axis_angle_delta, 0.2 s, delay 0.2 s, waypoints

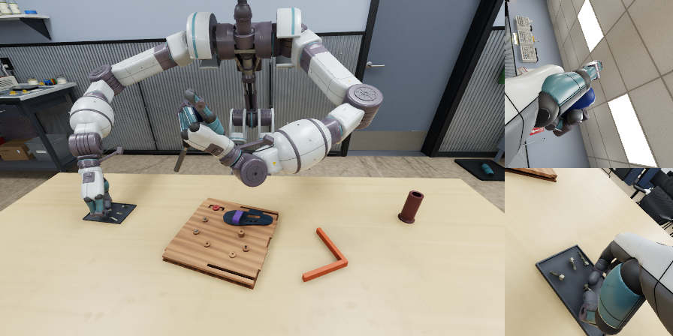R 663 -470 4, 0 -1 -100, 94 34 0, 2, tips 24 42 133, 27 74 135, 8 54 92. L 708 -82 426, -46 -51 73, -86 44 -25, 0, tips 86 -117 98, 31 -42 89, 7 -41 73. Base. Camera 1233 127 550, -85 -9 -52, -8 100 -3

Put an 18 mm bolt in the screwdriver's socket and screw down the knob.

right position: 0.0 0.0 -0.8; rotation: -0.29 0.32 -0.90 0.4; gripper: 0.1; thumb: 0.0 0.1 0.0; index: 0.0 0.0 0.0; middle: 0.0 -0.1 0.0
left position: -0.1 0.0 0.1; rotation: 0.79 0.61 -0.04 0.2; thumb: -0.2 -0.1 0.0; index: 0.0 -0.1 -0.6; middle: 0.0 -0.4 -0.3
base: 0.0 0.0 0.0
